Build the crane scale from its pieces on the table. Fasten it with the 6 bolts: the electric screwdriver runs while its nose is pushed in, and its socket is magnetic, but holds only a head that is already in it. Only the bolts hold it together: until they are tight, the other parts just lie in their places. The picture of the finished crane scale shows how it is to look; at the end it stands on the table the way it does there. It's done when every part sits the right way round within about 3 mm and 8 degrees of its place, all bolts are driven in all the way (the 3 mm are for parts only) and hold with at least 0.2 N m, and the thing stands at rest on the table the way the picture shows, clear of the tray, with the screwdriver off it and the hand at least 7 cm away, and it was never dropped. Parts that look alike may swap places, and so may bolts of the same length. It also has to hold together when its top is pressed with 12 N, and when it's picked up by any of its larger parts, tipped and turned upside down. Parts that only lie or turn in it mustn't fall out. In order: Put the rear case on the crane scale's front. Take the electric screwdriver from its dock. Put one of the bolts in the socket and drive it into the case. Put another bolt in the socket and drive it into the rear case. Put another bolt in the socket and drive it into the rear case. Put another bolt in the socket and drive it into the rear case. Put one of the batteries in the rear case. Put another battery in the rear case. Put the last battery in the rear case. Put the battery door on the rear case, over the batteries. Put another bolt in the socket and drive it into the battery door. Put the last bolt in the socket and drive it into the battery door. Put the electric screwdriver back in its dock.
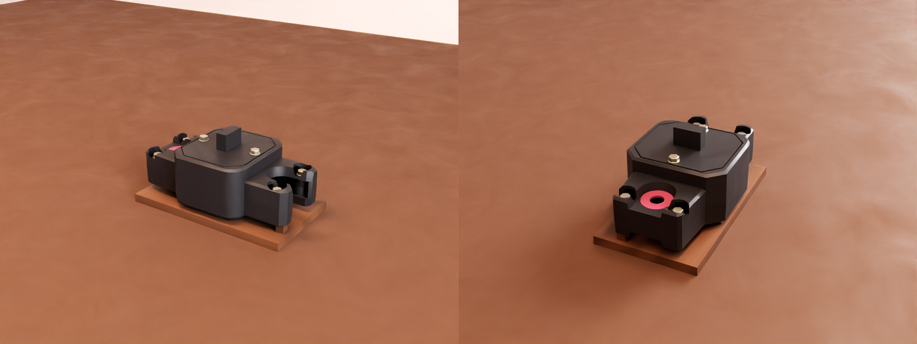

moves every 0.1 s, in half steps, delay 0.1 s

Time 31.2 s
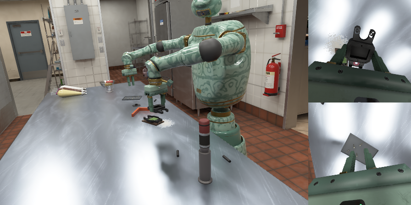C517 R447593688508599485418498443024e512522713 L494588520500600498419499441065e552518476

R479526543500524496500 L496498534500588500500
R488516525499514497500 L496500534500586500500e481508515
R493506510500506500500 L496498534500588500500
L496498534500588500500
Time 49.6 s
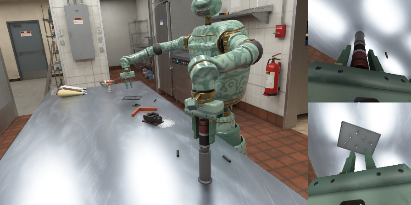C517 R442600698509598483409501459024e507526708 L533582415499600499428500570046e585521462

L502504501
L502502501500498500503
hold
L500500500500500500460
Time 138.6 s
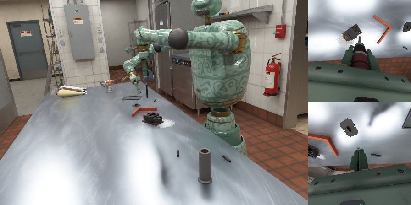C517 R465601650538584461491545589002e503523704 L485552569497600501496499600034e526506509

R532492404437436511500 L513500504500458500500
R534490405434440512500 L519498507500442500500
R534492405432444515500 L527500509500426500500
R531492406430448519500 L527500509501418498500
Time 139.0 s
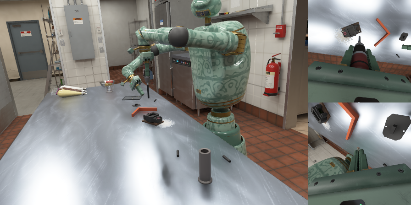C517 R471600632552569449457572554002e499528698 L486552571496600500469499595034e527503509

R529492405427452522500 L528502507501414498500
R528490407424458522500 L527502509500414500500
R530490408423464524500 L527502509500414500500
R530490408422468526500 L527500509500418500500
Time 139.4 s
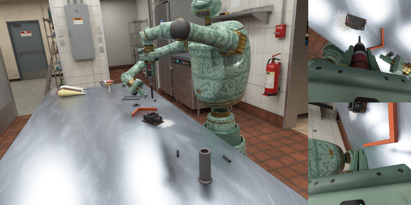C517 R477597611563548439437577495002e496538688 L490553572497600499420498560034e529495509

R529492410421472528500 L523500507498426499500
R529494410419478529500 L519500507498436499500
R530498412420484530500 L515500505501454498500
R529500419426488528500 L510498503500474500500
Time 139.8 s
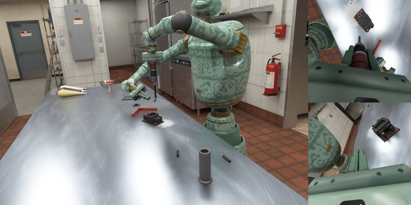C517 R485593590570520432430540440002e496553672 L494554574499600497400499506034e531487511

R534504423439492523500e512542430 L506498501500488500500
R537504431454496517500
R537502443472500511500
R535500457488500505500
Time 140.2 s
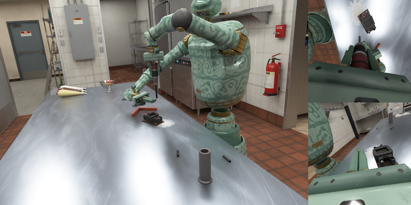C517 R491593577572504431430504428002e498560661 L495554574499600497400499497034e531486511

R528500471
R517500484
R508500493
R503498499
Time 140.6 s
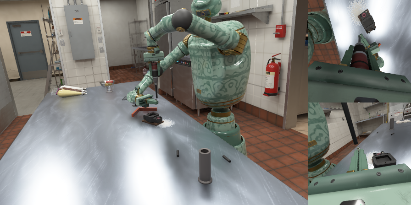C517 R497594570572502430430499428002e500562659 L495554574499600497400499497034e531486511

hold
hold
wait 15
L501500498
L502504496
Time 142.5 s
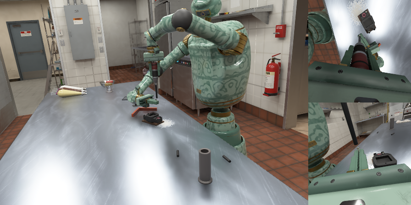C517 R497594570572502430430499428002e500562659 L495554574499600497400499498034e531486511

L502508496
L502508496
L502506496
L501504498
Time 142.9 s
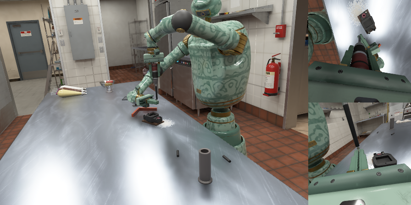C517 R497594570572502430430499428002e500562659 L495556573499600497400499498034e531487510

L500502500
hold
R503498499498500499500 L499500502
hold
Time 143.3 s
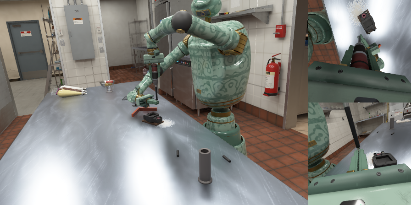C517 R497594570572502430430499428002e500562659 L495557573499600497400499498034e531488510

L501502503
R500496500 L501502503499502502500
L499500502499528502500
L500500500502562501500
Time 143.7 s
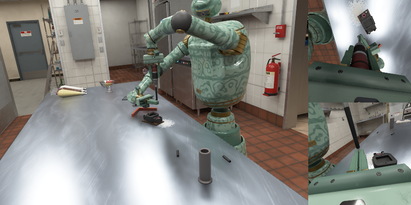C517 R497594570572502430430499428002e500562659 L495557573499600497400499498034e531488511

L501502498502582501500
L501502498502588501500
L503502499500588500500
L502502501500588500500
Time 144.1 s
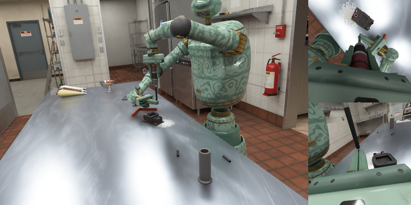C517 R497594570572502430430499428001e500562659 L495557574498600498412499547034e529495508

L502502501500588500500
L500500500500588500500
L500500500502588501500
L500500500502584501500
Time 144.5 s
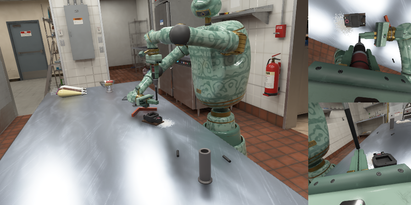C517 R497594570572502430430499428001e500562659 L497557574497600499457500590034e528502507

L500500500502558501500
hold
L502500501
L502500501499500502500
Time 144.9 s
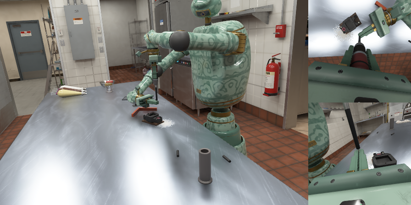C517 R497594570572502430430499428002e500562659 L498558573498600501498499600034e527508506

hold
hold
hold
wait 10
R502498501500500500514
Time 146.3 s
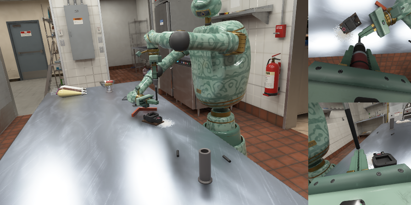C517 R497594570572502430430499428002e500562659 L498558573497600501498499600034e527508506

hold
hold
hold
R502500501500500500508
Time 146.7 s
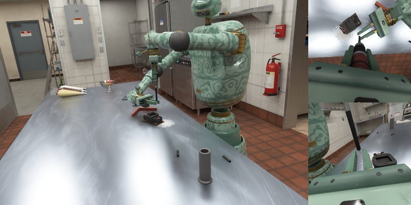C517 R497593570572502430430499428016e500562659 L498558573497600501498499600034e527508506

R502502501 L502492501
R500504500500500500519 L502486501
R499506497501500503500 L502484501
R497506492505500507521 L502486501
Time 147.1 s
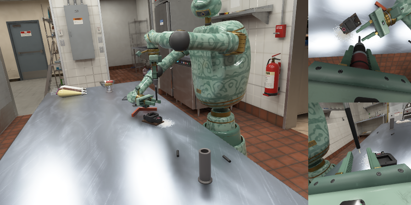C517 R497594570572502430430499428043e500562659 L498557573497600501498499600034e527507506

R491508478513500513500
R485510463522500522514 L501494498
R478514451531500531500 L503498490
R472516444536500536506 L504502478
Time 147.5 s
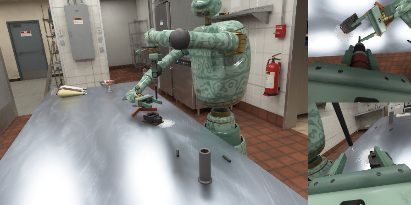C517 R495596565571515431431499428078e498560656 L498556573497600501498499600034e527506506

R471524450534500535500 L509508460
R478534462526502529500 L512512445
R488546479516502517500 L513516433
R494550490507500508496 L513520428
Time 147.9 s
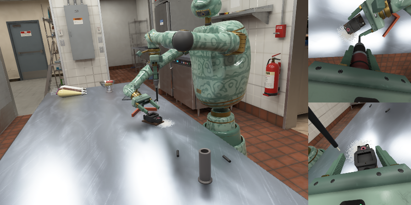C517 R490602555564545438431500428084e494552646 L499557566497600501498499600034e531508499

R499546497 L512528436
R500536500 L510536453
R500524500 L508544475
R502512501500500500460 L505542489
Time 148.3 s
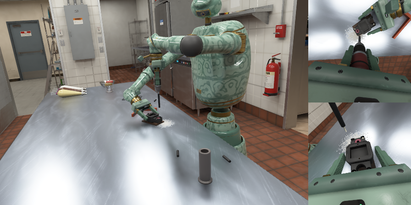C517 R489611554563549440431500428080e497555639 L501564553497600501498499600034e537514489

R502504501500500500460 L504532497
R502502501500500500490 L502520501
R502502501500500500490
R502502501500500500490
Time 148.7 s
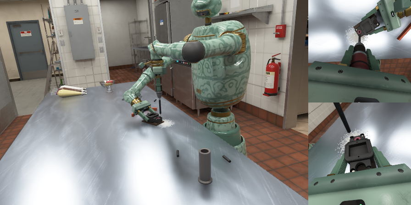C517 R489613553563549440431500428065e498556638 L502571551497600501498499600034e538519488

hold
hold
L500498500
hold
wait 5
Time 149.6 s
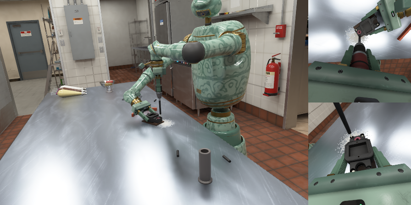C517 R489613553563549440431500428065e498556638 L502572551497600501498499600034e538520488

hold
hold
hold
hold
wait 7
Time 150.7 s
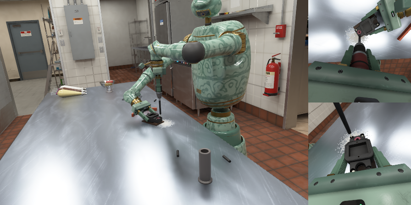C517 R489613553563549440431500428065e498556638 L502572551497600501498499600034e538520488

hold
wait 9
L502500501
L501506503
L501508503
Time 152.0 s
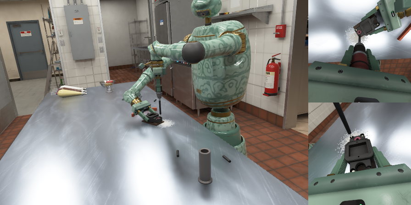C517 R489613553563549440431500428065e498556638 L502572551497600501498499600034e538520488

L499508502
L500504500
hold
hold
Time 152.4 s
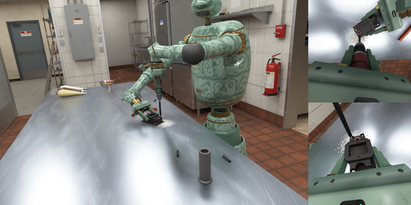C517 R489613553563549440431500428065e498556638 L502574552497600501498499600034e538521488

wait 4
L502502501
L500508500
L500510500
L500510500
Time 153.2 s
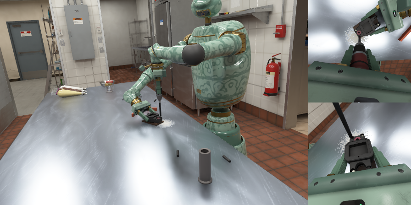C517 R489613553563549440431500428065e498556638 L502575552497600501498499600034e538522488

L502510501
L500512500
hold
hold
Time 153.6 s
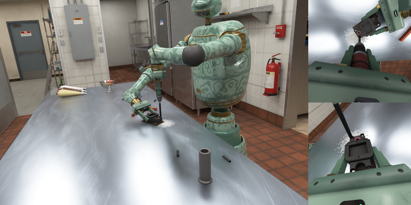C517 R489613553563549440431499428065e498556638 L502576552497600501498499600034e538523488

hold
L500508500
hold
L500508500
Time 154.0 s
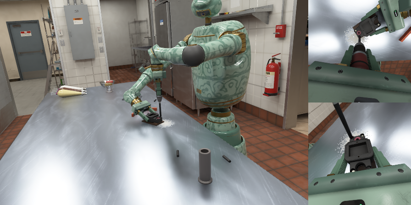C517 R489613553563549440431499428065e498556638 L502577552497600501498499600034e538523488

hold
L500508500
hold
L500510500
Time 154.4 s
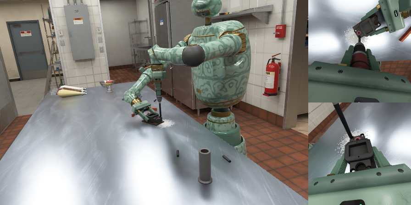C517 R489613553563549440431499428065e498556638 L501577552497600501498499600034e538523488

hold
hold
L500508500
hold
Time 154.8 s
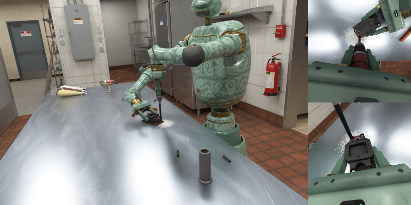C517 R489613553563549440431499428065e498556638 L501577552497600501498499600034e538523489

hold
L500508500
hold
L501508498
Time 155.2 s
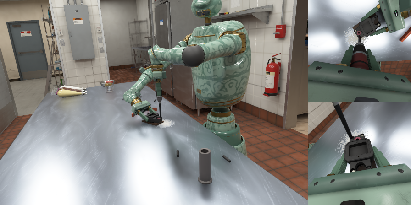C517 R489613553563549440431499428065e498556638 L502577552497600500498499600034e538523489

hold
L500510500
hold
hold
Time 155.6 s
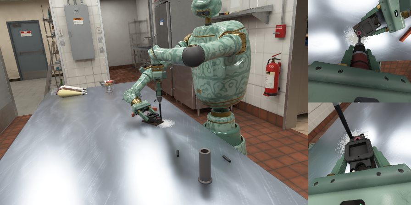C517 R489613553563549440431499428065e498556638 L502577552497600501498499600034e538523488

hold
hold
hold
hold
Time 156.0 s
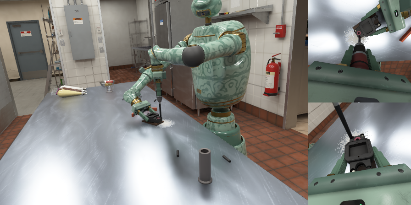C517 R489613553563549440431499428065e498556638 L502577552497600501498499600034e538523489

hold
hold
hold
L500508500
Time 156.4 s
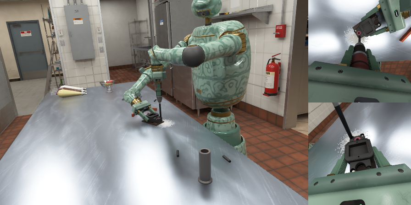C517 R489613553563549440431499428065e498556638 L502577552497600501498499600034e538524489

L500510500
hold
hold
hold
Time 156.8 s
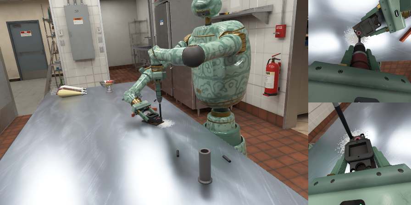C517 R489613553563549440431499428065e498556638 L502578552497600501498499600034e538524489

hold
hold
hold
hold
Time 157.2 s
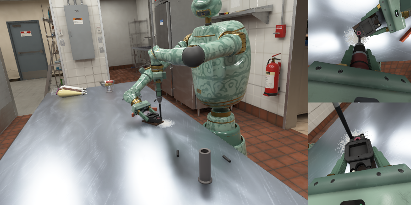C517 R489613554563549440431499428065e498556638 L502578552497600501498499600034e538524489

hold
hold
L500508500
L500510500
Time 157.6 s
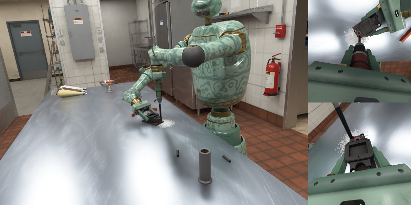C517 R489613554563549440431499428065e498556638 L502578552497600501498499600034e538524489

hold
hold
hold
hold
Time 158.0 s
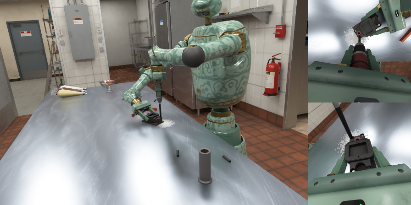C517 R489613554563549440431499428065e498556638 L501578552497600500498499600034e538524489

hold
hold
hold
hold
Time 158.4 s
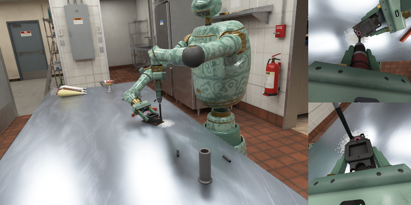C517 R489613554563549439431499428065e498556638 L502578552497600500498499600034e538524489

hold
hold
Le501478498
hold
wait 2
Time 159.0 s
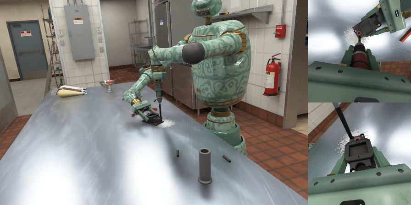C517 R489613554563549439431499428065e498555637 L502578552497600501498499600034e538521489

hold
hold
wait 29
L501506498
L500504500
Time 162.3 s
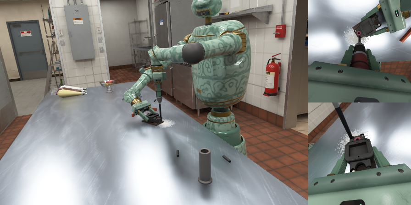C517 R489613554563549439431499428065e498555637 L502578552497600500498499600034e538520489

L500496500
L500488500
L502472501
L502450501
